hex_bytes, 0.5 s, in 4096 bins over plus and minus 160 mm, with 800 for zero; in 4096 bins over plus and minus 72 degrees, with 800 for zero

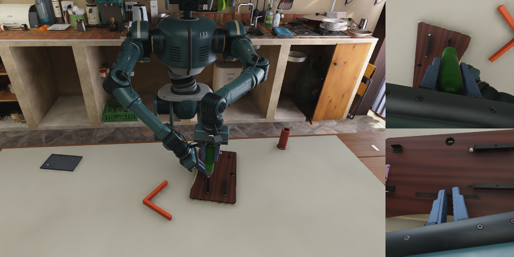R 68 753 822, 64 76 7, 10 0 -100, 12. L 74 585 707, 1 100 0, -99 1 11, 33. Base. Camera 1543, 1 55 83, 100 -2 0

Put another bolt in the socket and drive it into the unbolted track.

800800800800800800E4E8158137E5800800800FFA800800800
